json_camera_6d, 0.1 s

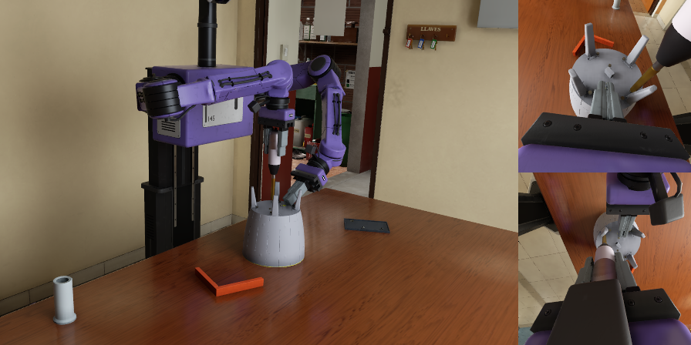R 45 -63 1498, -4 97 26, 80 19 -57, 35. L 87 78 1509, -63 67 -39, -67 -21 71, 2. Base. Camera 619, 4 -97 -26
{"right": {"position": [0.045, -0.063, 1.498], "rotation": [0.602, -0.181, 0.778, 0.797, 0.187, -0.574], "gripper": 0.035}, "left": {"position": [0.087, 0.078, 1.509], "rotation": [-0.391, -0.714, -0.581, -0.668, -0.214, 0.713], "gripper": 0.002}, "base": [0.000, 0.000, 0.000]}

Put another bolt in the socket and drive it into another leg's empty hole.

{"right": {"position": [0.045, -0.065, 1.497], "rotation": [0.602, -0.181, 0.778, 0.797, 0.186, -0.574], "gripper": 0.025}, "left": {"position": [0.087, 0.078, 1.510], "rotation": [-0.392, -0.713, -0.581, -0.668, -0.214, 0.713], "gripper": 0.006}, "base": [0.000, 0.000, 0.000]}
